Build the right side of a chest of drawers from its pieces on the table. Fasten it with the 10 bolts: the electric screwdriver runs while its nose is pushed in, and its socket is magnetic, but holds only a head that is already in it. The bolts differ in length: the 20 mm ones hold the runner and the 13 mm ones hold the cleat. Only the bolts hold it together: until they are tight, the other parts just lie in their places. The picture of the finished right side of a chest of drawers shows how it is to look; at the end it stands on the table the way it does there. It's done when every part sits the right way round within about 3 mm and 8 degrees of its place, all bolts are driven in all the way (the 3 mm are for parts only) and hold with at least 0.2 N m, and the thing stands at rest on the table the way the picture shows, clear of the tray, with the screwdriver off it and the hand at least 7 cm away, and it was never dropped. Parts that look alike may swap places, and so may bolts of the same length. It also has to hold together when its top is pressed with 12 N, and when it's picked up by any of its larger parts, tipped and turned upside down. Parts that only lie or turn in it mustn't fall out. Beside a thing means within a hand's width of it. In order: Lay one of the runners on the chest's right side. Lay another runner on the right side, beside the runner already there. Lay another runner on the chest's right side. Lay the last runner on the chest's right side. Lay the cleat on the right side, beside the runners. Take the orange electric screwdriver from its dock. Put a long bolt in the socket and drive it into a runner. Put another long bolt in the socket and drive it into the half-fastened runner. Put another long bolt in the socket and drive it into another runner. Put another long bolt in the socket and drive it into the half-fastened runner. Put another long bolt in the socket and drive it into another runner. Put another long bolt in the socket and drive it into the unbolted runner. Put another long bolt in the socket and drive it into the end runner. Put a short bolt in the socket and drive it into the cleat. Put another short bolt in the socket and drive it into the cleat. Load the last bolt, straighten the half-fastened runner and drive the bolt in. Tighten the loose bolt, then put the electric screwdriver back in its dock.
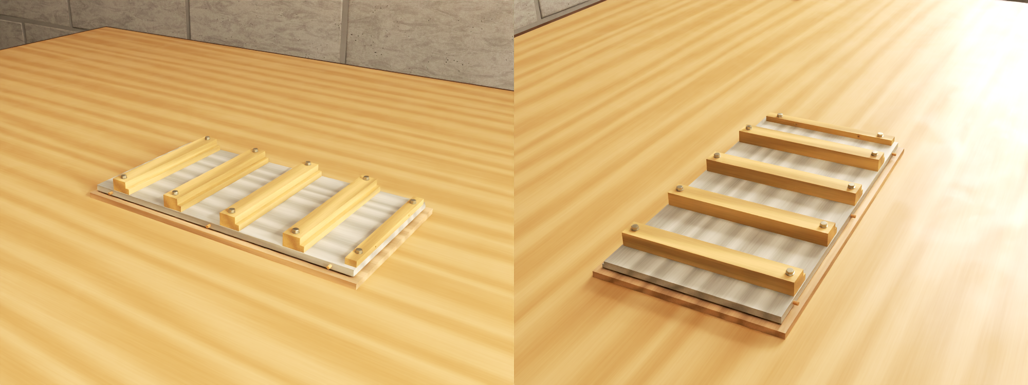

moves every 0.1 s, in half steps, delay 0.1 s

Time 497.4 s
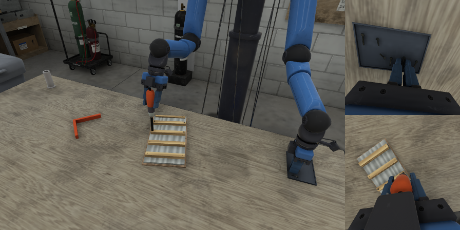C536 R473626442482594470411498545039e518587530 L612665392500600500461500408010e622581466

hold
hold
hold
hold
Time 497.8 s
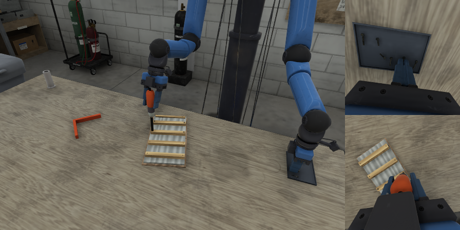C536 R473626442483594470410498544039e518587530 L612665392500600500461500408001e622581466

hold
R500512503
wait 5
R500510503
R500506503
R500504500
